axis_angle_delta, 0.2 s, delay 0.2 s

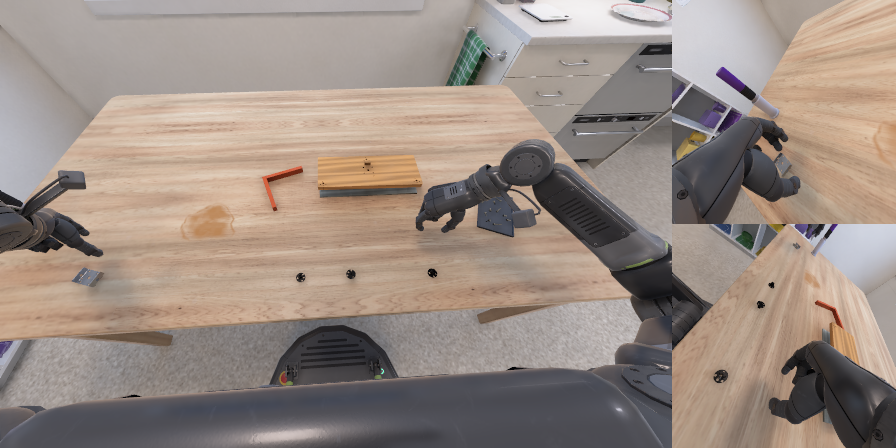R 379 -260 80, -4 -10 -99, 19 98 -10, 25, tips 15 19 125, 15 74 125, 6 44 74, -10 40 66, -21 39 59. L 353 501 126, 0 0 -100, -61 -79 0, 53, tips 15 -16 124, 24 -88 126, 6 -78 125, -10 -40 66, -21 -39 59. Base. Head -3 53. Camera 108 -4 553, 53 -4 -85, -6 -100 1

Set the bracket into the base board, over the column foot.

right position: -5.6 0.3 -1.3; rotation: 0.21 0.00 0.98 27.4; gripper: 0.2; thumb: 0.1 1.9 -0.3; index: 0.2 -1.6 -0.3; middle: 0.0 0.0 -0.3; ring: 0.0 0.0 -0.3; little: 0.0 0.0 -0.3
left position: -2.0 4.3 -4.0; rotation: 0.01 -0.01 1.00 13.5; gripper: 3.4; thumb: 0.0 -0.7 0.0; index: 0.0 1.9 0.0; middle: 0.0 0.8 0.0; ring: 0.0 -0.1 -0.1; little: 0.0 0.0 0.0
base: 0.0 0.0 0.0
